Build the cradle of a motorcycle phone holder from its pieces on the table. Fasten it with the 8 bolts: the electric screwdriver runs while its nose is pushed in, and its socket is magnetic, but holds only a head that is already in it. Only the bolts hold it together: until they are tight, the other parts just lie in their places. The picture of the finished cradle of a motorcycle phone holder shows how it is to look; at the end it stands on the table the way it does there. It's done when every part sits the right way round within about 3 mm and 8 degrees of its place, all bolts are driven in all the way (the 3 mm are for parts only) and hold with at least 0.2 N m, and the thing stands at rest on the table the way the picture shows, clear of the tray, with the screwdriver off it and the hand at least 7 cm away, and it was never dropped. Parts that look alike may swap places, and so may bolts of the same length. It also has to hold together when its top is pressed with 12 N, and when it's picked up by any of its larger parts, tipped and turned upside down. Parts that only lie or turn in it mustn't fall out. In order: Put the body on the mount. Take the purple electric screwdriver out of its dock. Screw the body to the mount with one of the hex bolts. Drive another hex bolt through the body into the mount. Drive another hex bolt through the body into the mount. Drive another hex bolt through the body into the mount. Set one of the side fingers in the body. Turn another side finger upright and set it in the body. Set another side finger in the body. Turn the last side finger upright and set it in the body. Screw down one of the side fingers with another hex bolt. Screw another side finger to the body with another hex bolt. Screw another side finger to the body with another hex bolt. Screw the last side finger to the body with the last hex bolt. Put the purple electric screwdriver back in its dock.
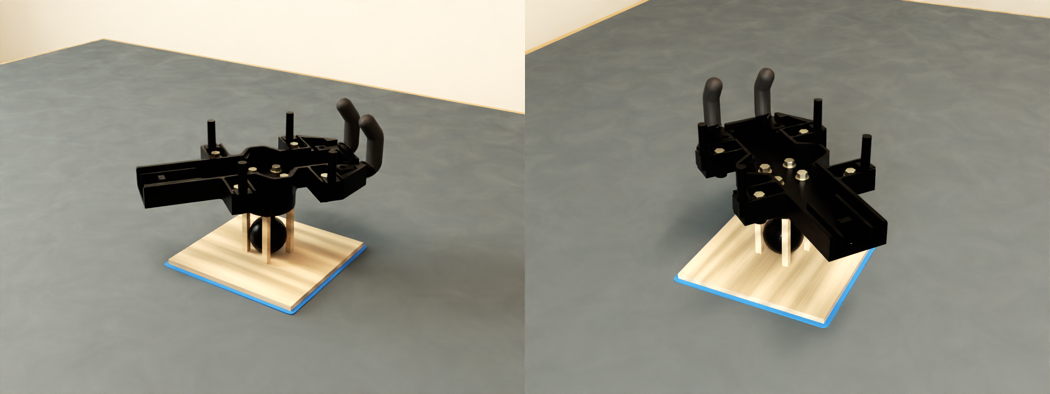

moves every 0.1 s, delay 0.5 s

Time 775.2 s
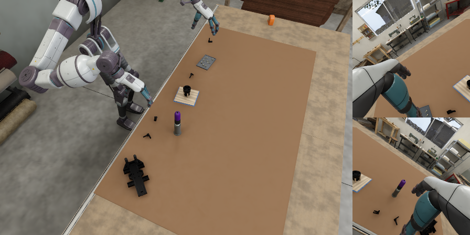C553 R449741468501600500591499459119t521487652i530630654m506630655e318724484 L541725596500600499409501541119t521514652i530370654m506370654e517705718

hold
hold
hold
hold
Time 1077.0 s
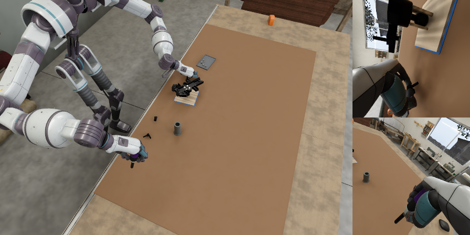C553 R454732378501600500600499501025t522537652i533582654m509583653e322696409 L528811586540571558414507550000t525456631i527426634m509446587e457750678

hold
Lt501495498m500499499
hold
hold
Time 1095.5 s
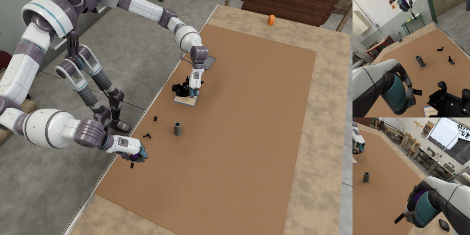C553 R454732378501600500600499501025t522537652i533582654m509583653e322696409 L524781510498600500505500600000t525452632i527429635m509444579e485733639

hold
hold
Lt501497499
hold
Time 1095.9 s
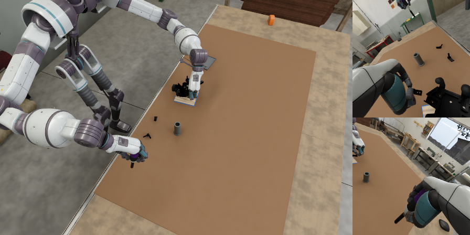C553 R454732378501600500600499501025t522537652i533582654m509583653e322696409 L524786510499600500505500600000t525452632i527429635m509444579e483735639

hold
hold
hold
hold
hold
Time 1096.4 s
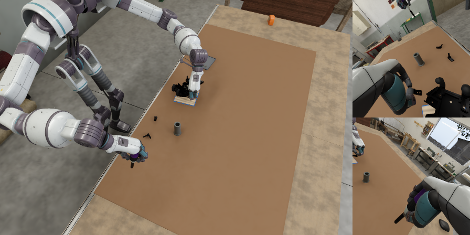C553 R454732378501600500600499501025t522537652i533582654m509583653e322696409 L524786510499600500505500600000t525452632i527429635m509444579e483736639

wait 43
L500500502499500501500
L500500504498498502500
L500501506498496502500
L499501507497496502500
L499501507497496503500
L499502507498497502500
L499502505499498501500
L498502504
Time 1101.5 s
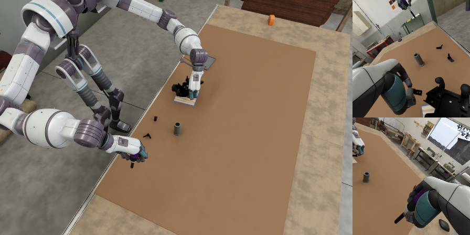C553 R454732378501600500600499501025t522537652i533582654m509583653e322696409 L524786511498600498504502600000t525452633i527429635m509444579e483736640

Rt503522493 L498501503
L499500503500501500500
L500500502500502500500
Rt502522493 L501500501500504500500
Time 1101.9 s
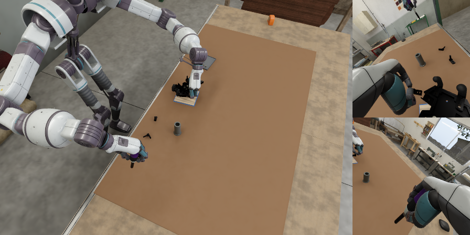C553 R454732378501600500600499501025t522537652i533582654m509583653e322696409 L524786513495600495499505600000t525452633i527429635m509444579e481737644

L501500500500507500500
L499500499500511500500e505495492
L497499498500514500500
L497499498500516500500
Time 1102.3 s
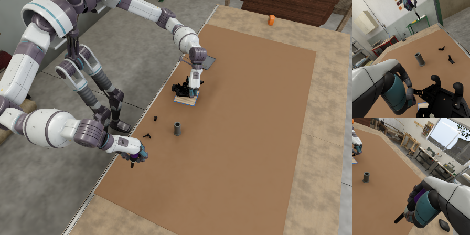C553 R454732378501600500600499501025t522537652i533582654m509583653e322696409 L523787515495600494498506600000t525452633i527429635m509444579e481738645

L495499499500517500500
L495500500500515500500
L494500501501512500500t500497499
L495500503501508501500
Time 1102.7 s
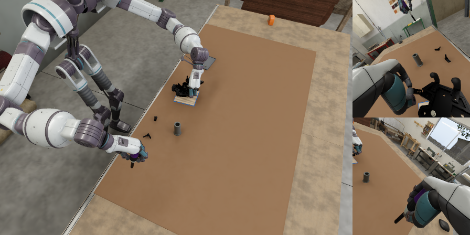C553 R454732378501600500600499501025t522537652i533582654m509583653e322696409 L523787515494600495508506600000t525452633i527429635m509444579e482737643

L496500504500503501500
L497500505500499500500
L497500505i501504498
L497500506
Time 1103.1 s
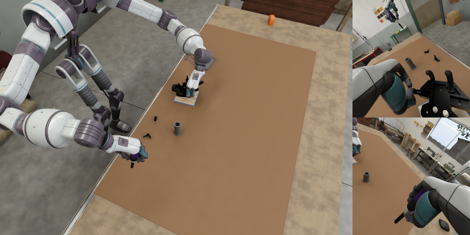C553 R454732378501600500600499501025t522537652i533582654m509583653e322696409 L521787514494600496530506595000t525452633i527429635m509444579e483736638

L496500505
L496500505
L496501504
L497501504
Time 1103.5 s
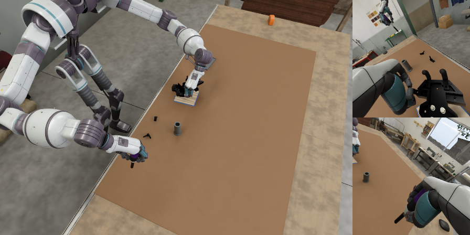C553 R454732378501600500600499501025t522537652i533582654m509583653e322696409 L520787516493600497536506593000t525452633i527429635m509444579e483736638

L498501503
L500501502
L500502501
Rt501522493
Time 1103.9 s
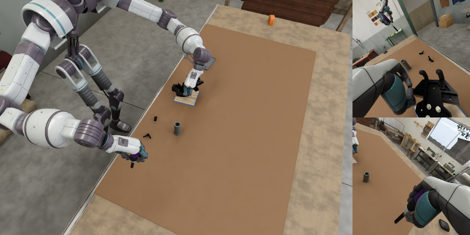C553 R454732378501600500600499501025t522537652i533582654m509583653e322696409 L518787518494600497535505593000t524452633i527429635m509444579e483736641

hold
hold
hold
Lt501497499
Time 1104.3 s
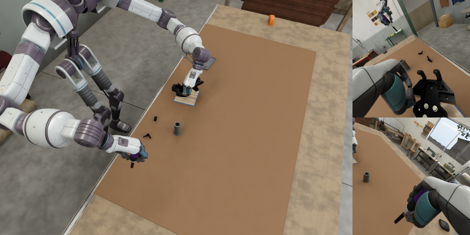C553 R454732378501600500600499501025t522537652i533582654m509583653e322696409 L517788519494600497535505593000t524452633i527429635m509444579e482737642

hold
hold
hold
hold
hold
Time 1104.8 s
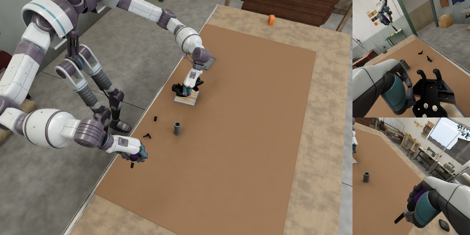C553 R454732378501600500600499501025t522537652i533582654m509583653e322696409 L517788519493600497535505593000t525452633i527429635m509444579e482737642

hold
hold
hold
hold
hold
hold
hold
hold
Rt502522493
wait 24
Li500503499
Lt500499500i500501500
Lt500501500i501500500
Li500499500
Lt500501500
Lt500501500i499499500
Lt500502500i500499500
